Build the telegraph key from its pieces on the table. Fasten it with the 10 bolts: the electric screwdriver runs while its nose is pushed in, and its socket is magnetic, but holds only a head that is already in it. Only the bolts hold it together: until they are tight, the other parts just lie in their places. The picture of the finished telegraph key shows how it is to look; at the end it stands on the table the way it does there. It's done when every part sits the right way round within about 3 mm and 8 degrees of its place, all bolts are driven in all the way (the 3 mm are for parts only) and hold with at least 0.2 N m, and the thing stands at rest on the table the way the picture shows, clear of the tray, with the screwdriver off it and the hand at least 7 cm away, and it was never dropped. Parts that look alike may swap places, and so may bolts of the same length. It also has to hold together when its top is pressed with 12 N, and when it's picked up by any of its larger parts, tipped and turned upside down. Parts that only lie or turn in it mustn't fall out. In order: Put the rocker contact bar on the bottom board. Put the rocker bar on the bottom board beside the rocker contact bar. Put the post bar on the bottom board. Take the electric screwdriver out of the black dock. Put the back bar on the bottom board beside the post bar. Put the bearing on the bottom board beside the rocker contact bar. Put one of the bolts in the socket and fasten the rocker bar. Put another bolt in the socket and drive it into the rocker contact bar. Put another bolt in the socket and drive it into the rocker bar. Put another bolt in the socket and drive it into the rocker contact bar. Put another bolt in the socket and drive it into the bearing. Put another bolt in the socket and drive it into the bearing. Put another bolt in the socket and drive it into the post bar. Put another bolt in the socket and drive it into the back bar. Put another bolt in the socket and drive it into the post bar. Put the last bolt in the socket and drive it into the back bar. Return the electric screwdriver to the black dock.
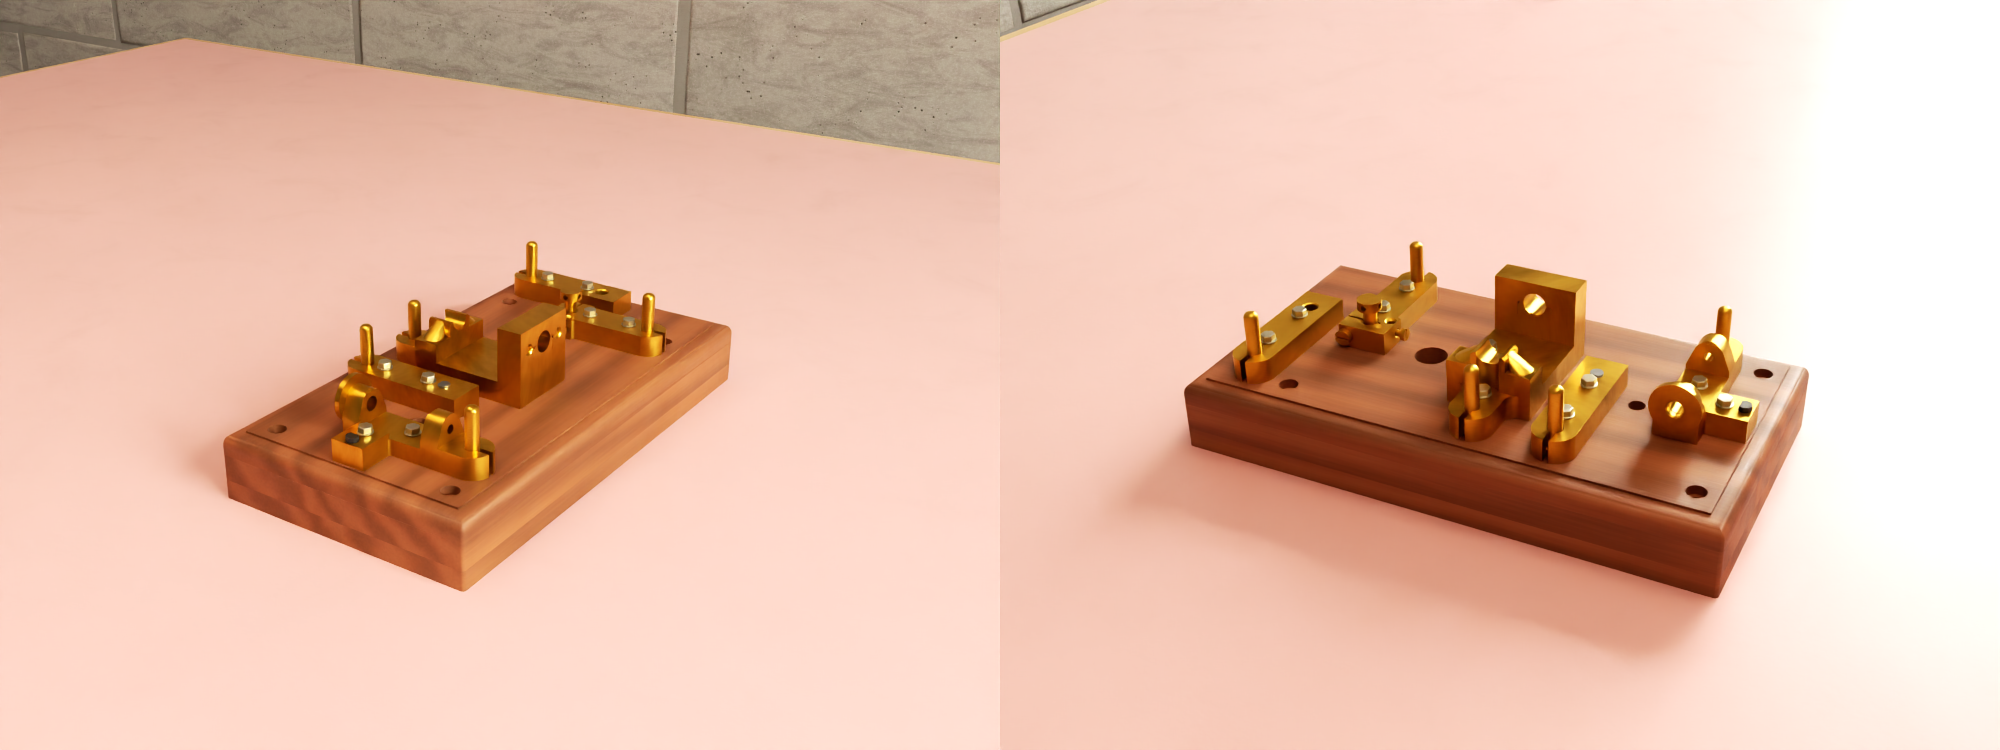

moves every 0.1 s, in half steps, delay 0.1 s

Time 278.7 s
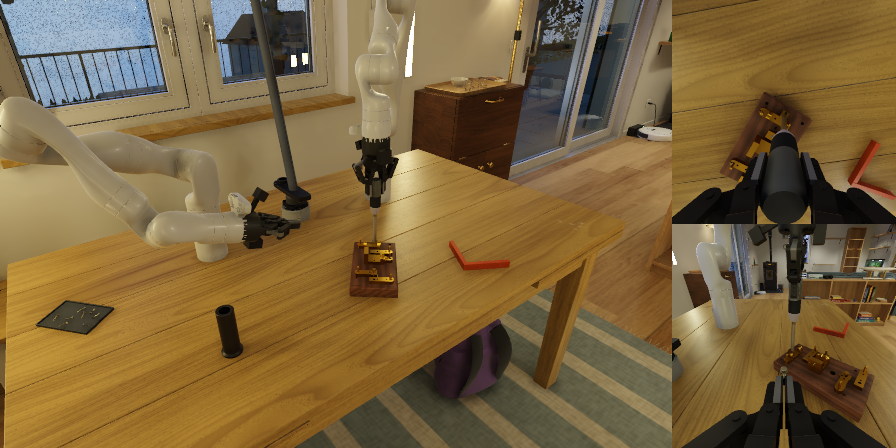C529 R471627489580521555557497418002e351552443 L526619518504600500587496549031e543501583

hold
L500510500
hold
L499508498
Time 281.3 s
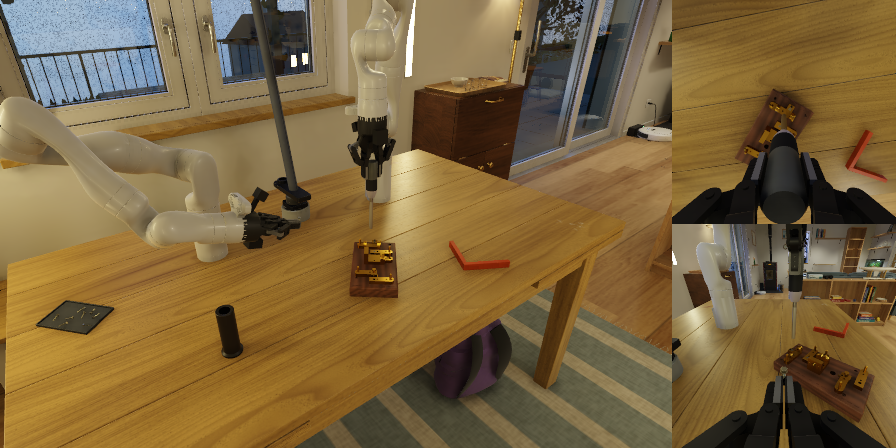C529 R471627489580521555557497418002e351552443 L521604516504600498588498547031e542500588

L420446459500510500500
R500500500502500499500 L416446457500510500500
L413442456500512500500
L413444456500512500500
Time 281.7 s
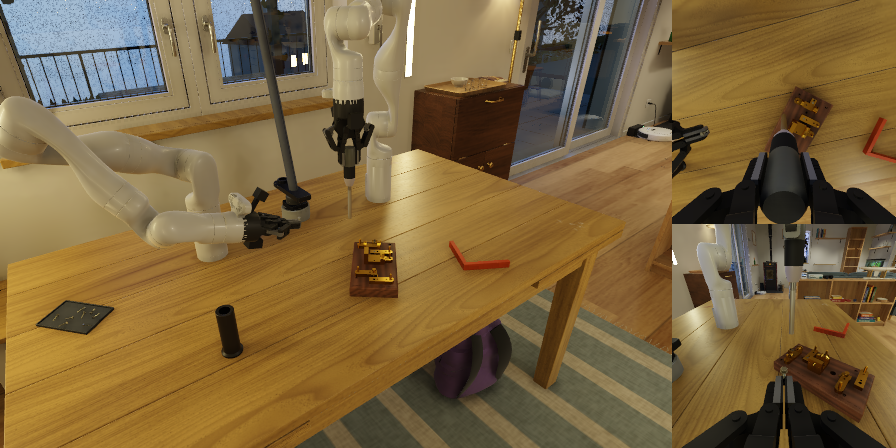C529 R471627489580521556557497418002e351552443 L505591508504600498591497541031e538503578

L416448457500512500500
L418456457500510500500
L424468458500508500500
L435480462498506501500
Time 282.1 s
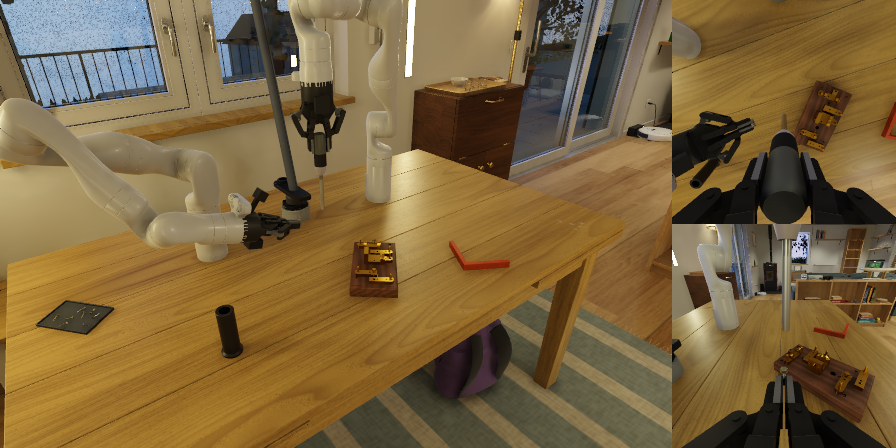C529 R471627489580521556557497418002e351552443 L487580499504600499594497533031e529510564

L449490466497504500500
L462498474
L472504481
L486504488
